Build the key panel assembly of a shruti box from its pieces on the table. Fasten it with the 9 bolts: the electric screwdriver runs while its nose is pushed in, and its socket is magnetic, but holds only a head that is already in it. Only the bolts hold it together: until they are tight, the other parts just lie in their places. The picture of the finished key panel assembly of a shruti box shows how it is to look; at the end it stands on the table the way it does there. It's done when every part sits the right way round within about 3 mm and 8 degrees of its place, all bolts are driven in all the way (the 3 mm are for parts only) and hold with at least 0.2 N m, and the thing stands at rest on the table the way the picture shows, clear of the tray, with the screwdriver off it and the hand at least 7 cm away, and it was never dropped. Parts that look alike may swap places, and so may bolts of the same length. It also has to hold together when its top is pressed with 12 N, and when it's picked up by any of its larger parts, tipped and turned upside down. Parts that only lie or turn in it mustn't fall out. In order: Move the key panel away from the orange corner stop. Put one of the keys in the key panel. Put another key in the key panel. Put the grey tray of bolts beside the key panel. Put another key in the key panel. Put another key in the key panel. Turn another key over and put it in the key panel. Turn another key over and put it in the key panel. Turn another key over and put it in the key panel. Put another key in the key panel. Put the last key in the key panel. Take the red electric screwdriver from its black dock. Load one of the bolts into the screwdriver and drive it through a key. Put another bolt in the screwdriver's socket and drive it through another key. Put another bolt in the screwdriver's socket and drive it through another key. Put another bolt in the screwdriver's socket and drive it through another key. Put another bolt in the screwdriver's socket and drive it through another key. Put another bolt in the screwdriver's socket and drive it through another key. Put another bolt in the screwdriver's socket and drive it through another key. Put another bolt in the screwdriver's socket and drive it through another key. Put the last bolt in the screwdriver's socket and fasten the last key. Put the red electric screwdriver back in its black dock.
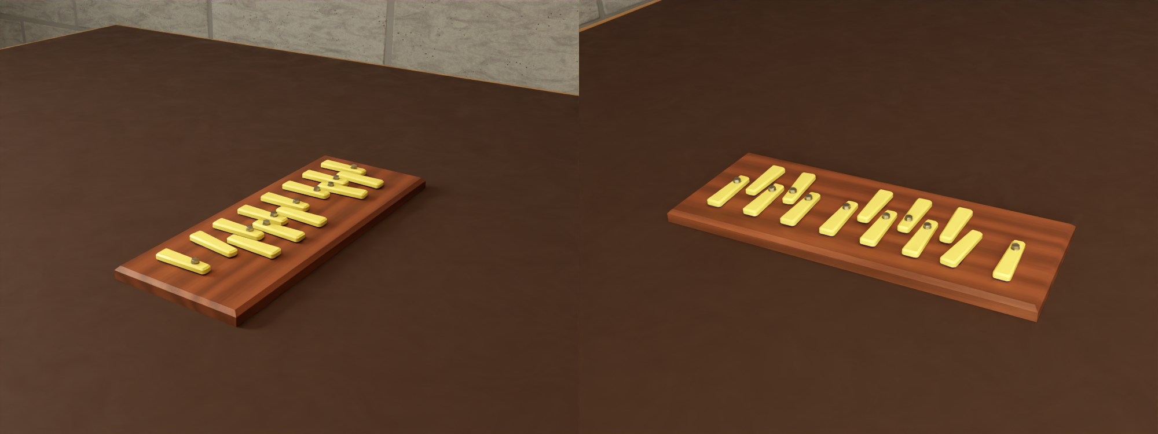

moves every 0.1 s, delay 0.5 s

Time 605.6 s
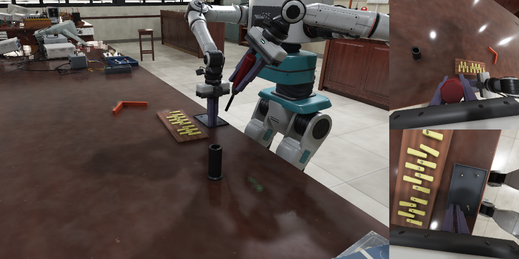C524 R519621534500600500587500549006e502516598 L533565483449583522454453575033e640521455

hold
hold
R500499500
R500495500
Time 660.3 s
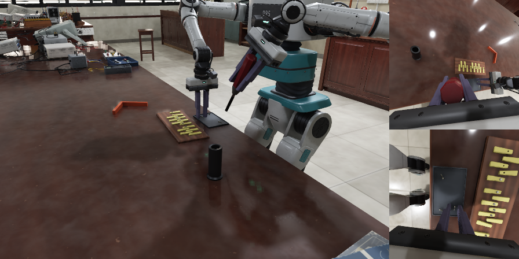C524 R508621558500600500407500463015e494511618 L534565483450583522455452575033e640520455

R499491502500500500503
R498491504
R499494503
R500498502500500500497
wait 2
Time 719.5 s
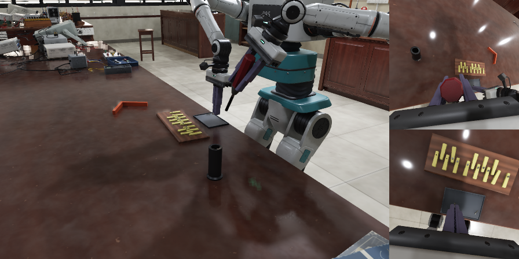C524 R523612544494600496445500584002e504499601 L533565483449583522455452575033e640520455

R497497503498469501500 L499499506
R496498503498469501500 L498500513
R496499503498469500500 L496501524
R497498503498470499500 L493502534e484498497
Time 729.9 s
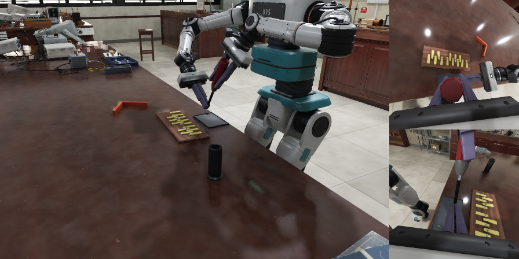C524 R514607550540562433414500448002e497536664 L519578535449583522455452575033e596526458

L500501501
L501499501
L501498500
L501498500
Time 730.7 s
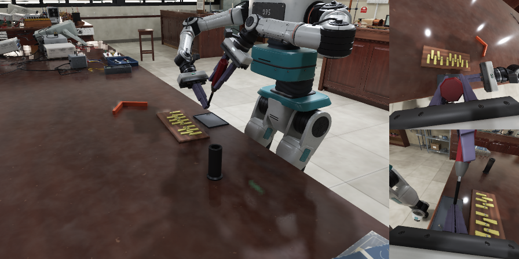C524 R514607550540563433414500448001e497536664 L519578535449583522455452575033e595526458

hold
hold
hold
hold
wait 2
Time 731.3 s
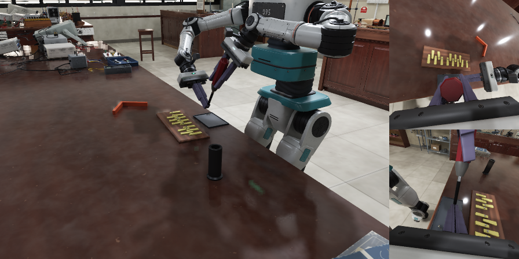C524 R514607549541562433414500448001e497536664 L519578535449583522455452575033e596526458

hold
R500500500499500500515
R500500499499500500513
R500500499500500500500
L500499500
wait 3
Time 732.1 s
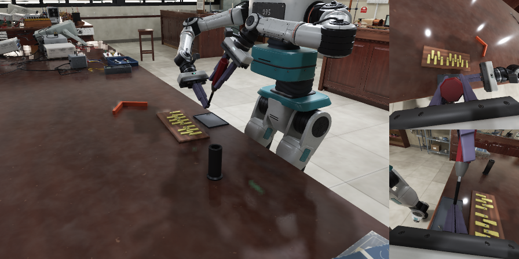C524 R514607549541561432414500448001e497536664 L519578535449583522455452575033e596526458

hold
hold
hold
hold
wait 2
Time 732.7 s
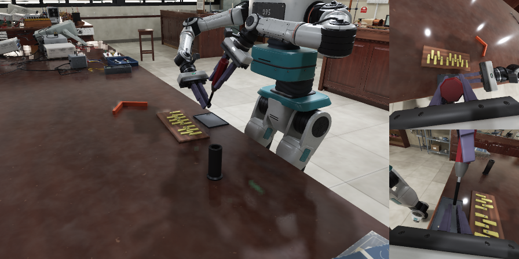C524 R514607549541562433415500448014e497536664 L519578535449583522455452575033e596526458

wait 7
R500500501
R499498503 L502495499
R498497503 L502491496
R496496500 L498487491498500499500
R494497496500500500497 L492487486495500497500
R491500488499500499500 L482493483491500495500
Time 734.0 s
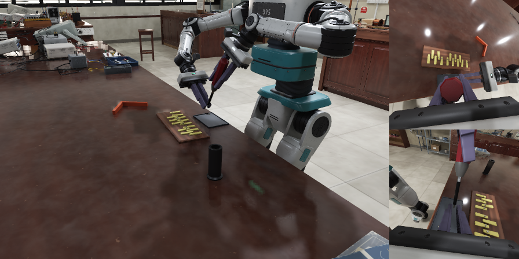C524 R514607549541562433415500448014e497536664 L519578535449583522455452575033e596526458

R489503479499501499495 L473500480487500493500
R486504473499501499500 L468504478485500492500
R483504469498501500500 L468504478485499493500
R482504468498501500500 L468503478486499493500
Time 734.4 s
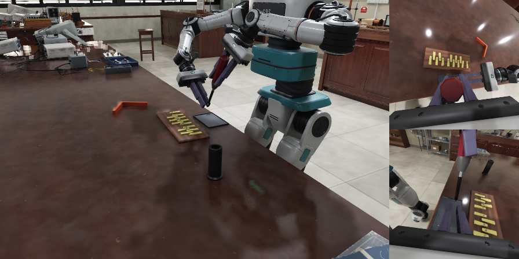C524 R513605550541562433414500448014e497536665 L519574532450584520454454576033e597524457

R482504469498502499493 L470503480486500493500
R484505473 L475504484488500494500
R488506478499501500500 L482506488491500496500
R492508485 L491510493495500498500
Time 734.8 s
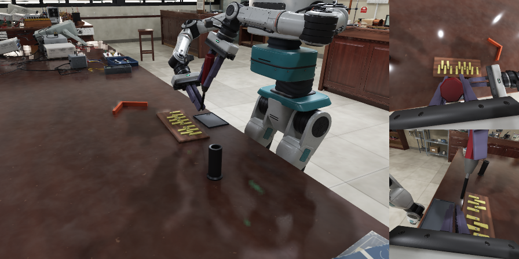C524 R507606540541560431414500449008e496539657 L507575523460592503450475583033e584519463

R496510491 L496513496
R499510496 L499513499
R499508499 L500509500
R499505500 L500504500
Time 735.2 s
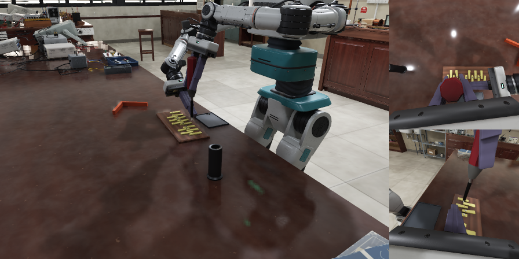C524 R500609528541558429414500450000e495544644 L495577515470594485448497585033e570515472

hold
L501499500
hold
hold
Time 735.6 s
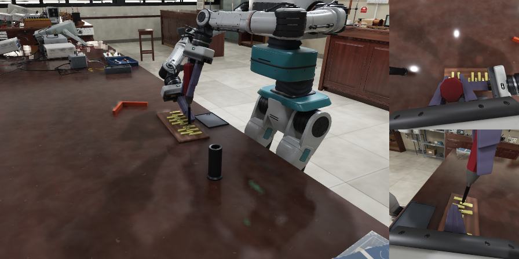C524 R499612524541557429413500450000e496547638 L494582513471594483448500586033e568517474

hold
hold
hold
hold
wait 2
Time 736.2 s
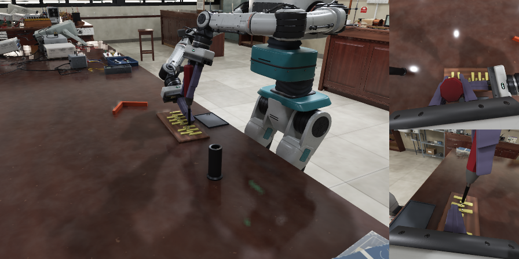C524 R499614524541557429413500450000e497548638 L494584513471594483448500586033e568518474

hold
hold
hold
hold
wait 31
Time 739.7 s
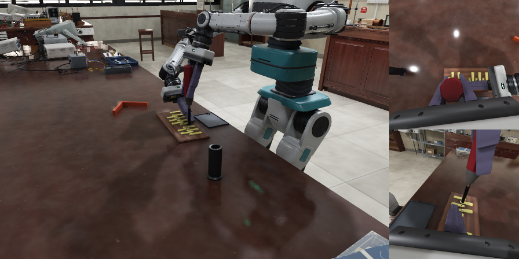C524 R499614524541557429413500450000e497548638 L494584513471594483448500586033e568518474

hold
hold
hold
hold
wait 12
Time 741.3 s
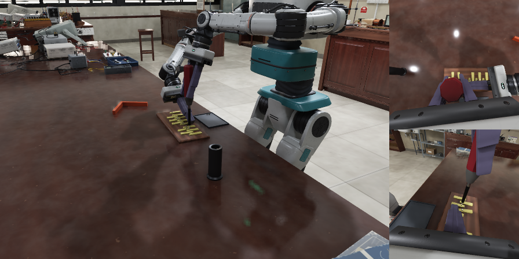C524 R499614524541557429413500450000e497548638 L494584513471594483448500586033e568518474

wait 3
R501501500 L501501501
R501503500 L501502501
R501504500 L501502501
R501503500 L500501501
R501503500 L500501501
R500503500 L500501500
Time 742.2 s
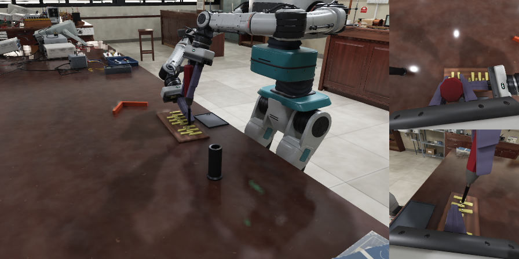C524 R499614524541557429413500450000e497548638 L494584513471594483448500586033e568518474

L500501500
R500502501 L500501500
hold
hold
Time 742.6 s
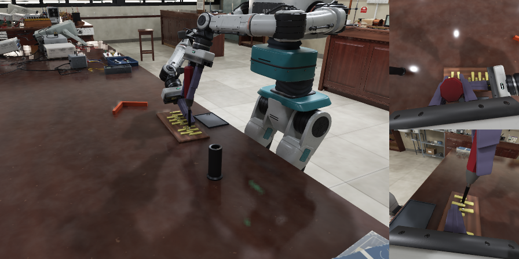C524 R499615524541557429413500450000e497549637 L494585514471594483448500586033e568518474

hold
hold
hold
hold
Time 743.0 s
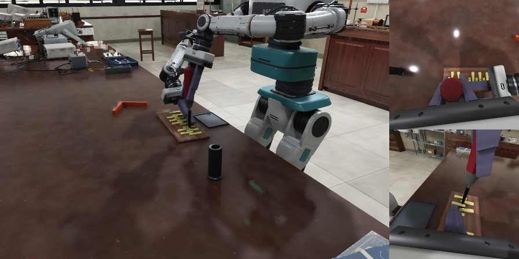C524 R499615524541557429413500450000e497549637 L494586514471594483448500586033e568519474

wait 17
L500499500
L500500499
hold
L500501500
hold
L500501500
L500501500
hold
hold
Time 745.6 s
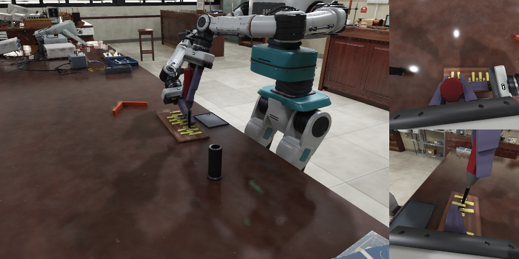C524 R499615524541557429413500450000e497549637 L494586514471594483448500586033e568519474

hold
hold
hold
hold
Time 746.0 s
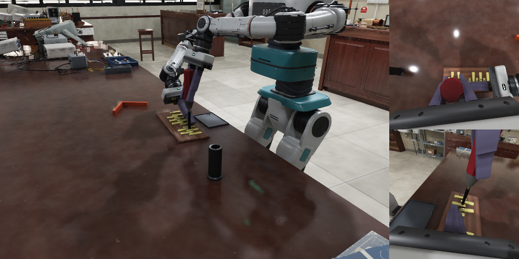C524 R499615524541557429413500450000e497549637 L494587514471594483448500586033e568520474

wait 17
L500500500
L500501500
L500503500
L501504500
L501505500
L500505500
hold
hold
hold
hold
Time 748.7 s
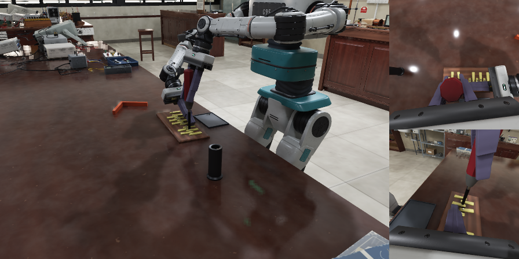C524 R499615524541557429413500450000e497549637 L494588514471594483448500586033e568520474

hold
L500504500
hold
hold
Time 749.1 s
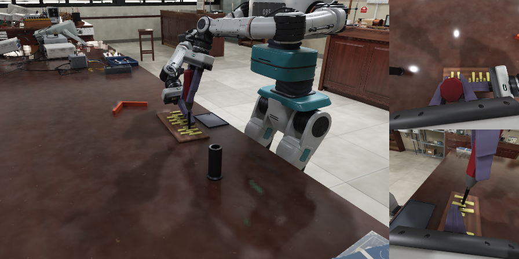C524 R499615524541557429413500450000e497549637 L493588514471594483448500586033e568520475

hold
L501504501
hold
L501504500
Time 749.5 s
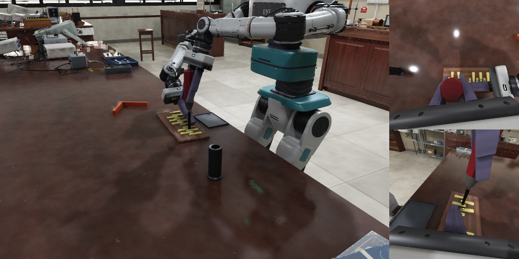C524 R499615524541557429413500450000e497549637 L493588514471594483448500586033e568520475

hold
L500504500
hold
hold
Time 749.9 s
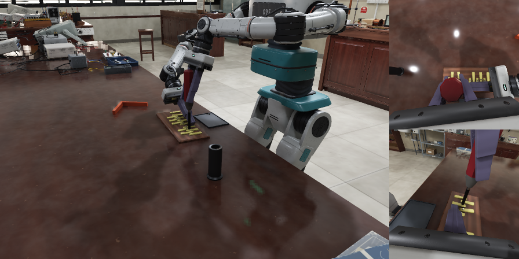C524 R499615524541557429413500450000e497549637 L494588514471594482448500585033e568520475

L501504500
hold
hold
hold
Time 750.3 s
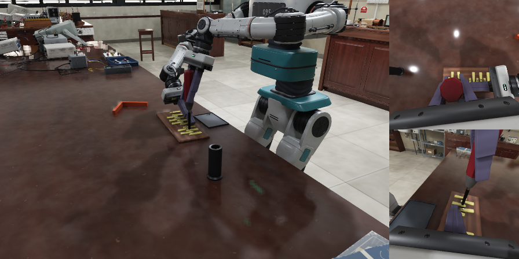C524 R499615524541557429413500450000e497549637 L494588514471594483448500585033e568520475

hold
hold
L500504500
L500505500
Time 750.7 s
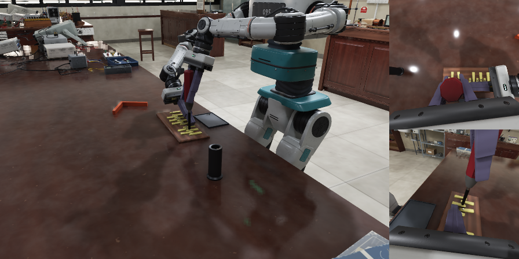C524 R499615524541557429413500450000e497549637 L494588514471594483448500586033e568520474

hold
hold
hold
hold
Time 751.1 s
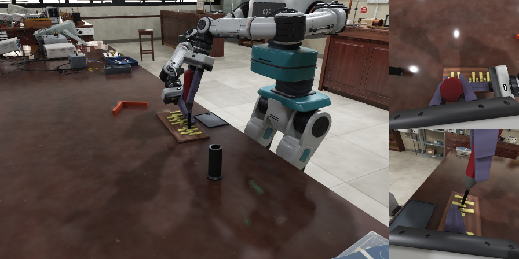C524 R499615524541557429413500450000e497549637 L494588514471594483448500586033e568520474

hold
hold
L500505500
hold
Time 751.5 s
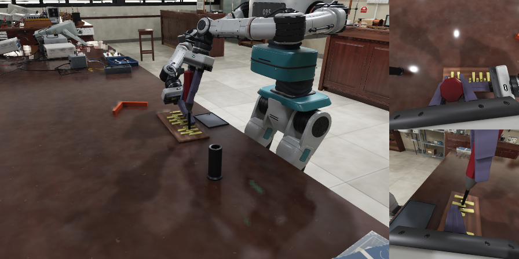C524 R499615524541557429413500450000e497549637 L494589514471594483448500585033e568520475

hold
hold
hold
hold
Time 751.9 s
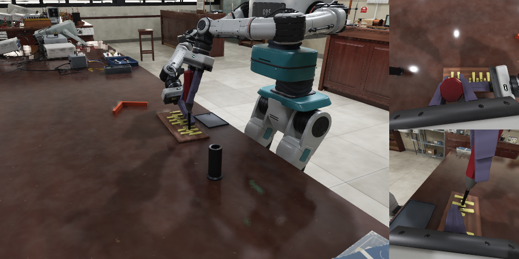C524 R499615524541557429413500450000e497549637 L494589514471594483448500585033e568520475

hold
hold
hold
hold
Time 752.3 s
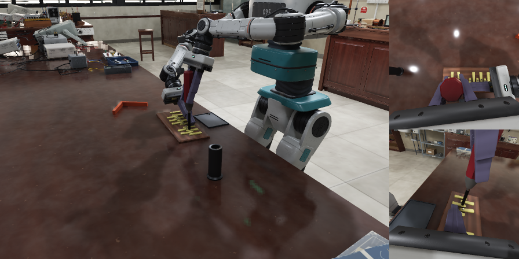C524 R499615524541557429413500450000e497549637 L493589514471594483448500585033e568521475

hold
hold
hold
hold
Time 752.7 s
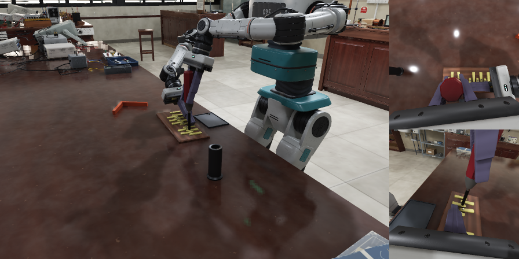C524 R499615524541557429413500450000e497549637 L493589514471594483448500585033e568521475

L501503501
hold
hold
hold
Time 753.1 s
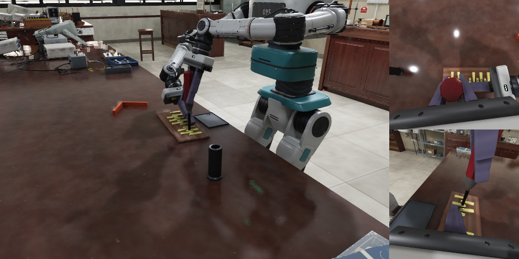C524 R499615524541557429413500450000e497549637 L493589514471594483448500585033e568521475

hold
hold
hold
hold
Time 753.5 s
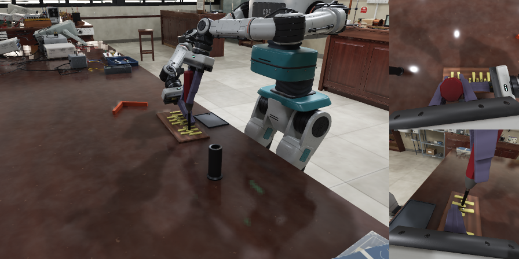C524 R499615524541557429413500450000e497549637 L494589514471594482448500585033e568521475

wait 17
L500500500
L500497500
L500494500
L501489500
L502479499
R500501501 L505473496
R500498501 L515475487504500503500
R499493503 L527481479509500506500
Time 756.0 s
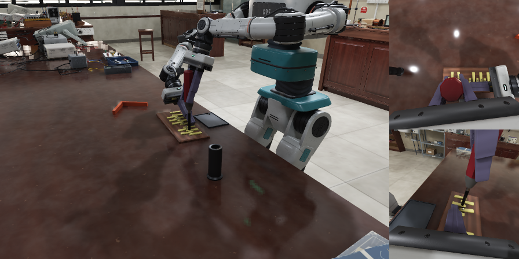C524 R499615524541557429413500450000e497549637 L493589514471594482448500585033e568520475

R500486507503500502500 L534485473511500507500
R503483514506499504514e490472511 L535487473511500506500
R508490526513498508506 L536488474511500505500
R514498537521497512507 L536488473511500506500
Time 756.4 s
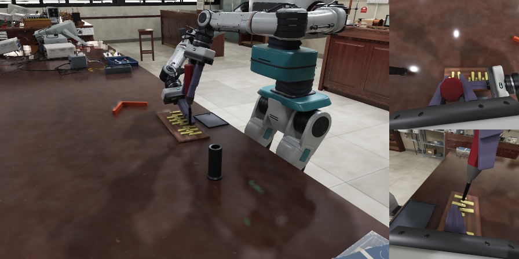C524 R499615524541557429413500450000e497549637 L494583513471594483448500586033e569517474

R517501543524496514500 L536487471511500506500
R517502545525496515500 L535486471511500506500
R516503546525496515506 L533486474510500506500
R515502545525496516505 L531489477509500505500
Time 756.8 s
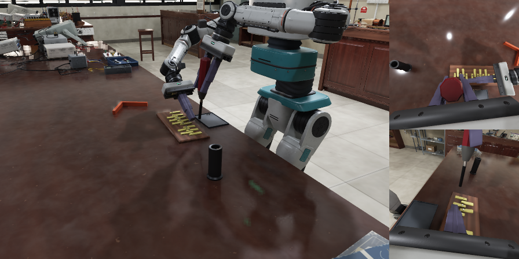C524 R499610527539562432413499450000e494543641 L508574503462592497449482584034e592517459

R513501542525496516500 L523491483506500504500
R509501538524496516500e510465460 L514494489504500502500
R506506530517497511500 L505497495
R505511520509499506500e502500487 L501499498
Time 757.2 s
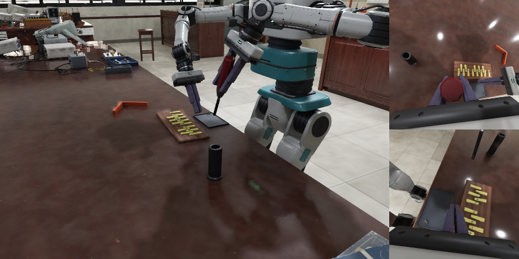C524 R506610545527587457416499446004e490519641 L523569491453587512452463580033e623519453

R504513510e497513497
R503511503
R501507500e498509499
hold
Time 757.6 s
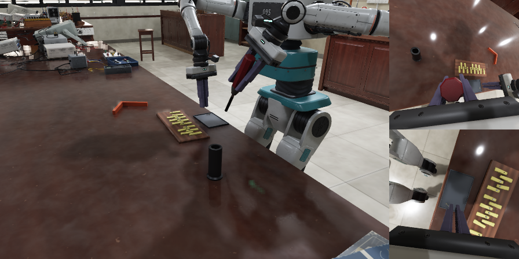C524 R511611563505599491419499441008e493501629 L533565483448583521455452576033e642519456

hold
hold
hold
hold
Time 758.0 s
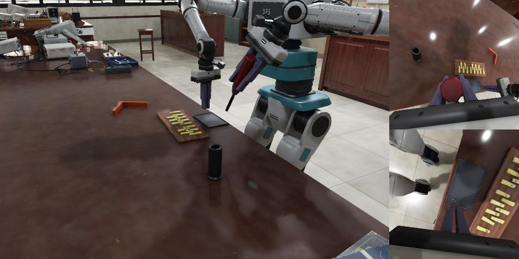C524 R513615568500600499420499441008e493503626 L533565483448583521455452575033e642518456

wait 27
R502501498500501500506
R505503494500502500500
R507506491500504500512
R508508491500505500500
R507509493
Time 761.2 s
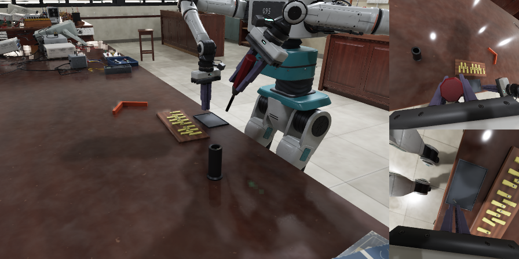C524 R513616568500600499420500440008e493504626 L534565483448583521455452575033e642517456

R503509496500501500500
R501507499
hold
hold
